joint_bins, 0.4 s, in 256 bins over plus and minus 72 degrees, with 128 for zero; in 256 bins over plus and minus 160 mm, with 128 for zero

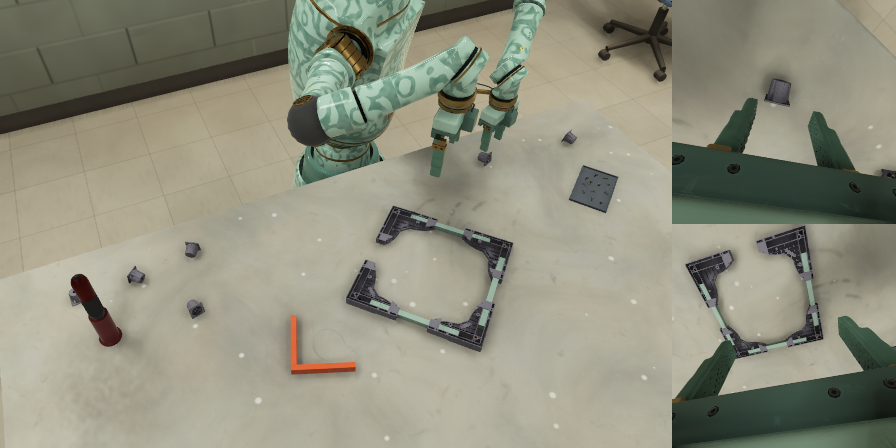R joints 148 75 -108 111 164 -141 92, 413 -392 308, 0 0 -100, 0 100 0, 110. L joints 113 5 -112 95 121 -80 91, 457 -25 74, 0 0 -100, 32 95 0, 56. Torso joints 226. Base. Camera 590 -1281 1086, -28 60 -75, 90 43 0

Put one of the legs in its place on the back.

128 128 128 128 128 128 128 255 127 127 128 126 127 128 127 137 128 128 128 128
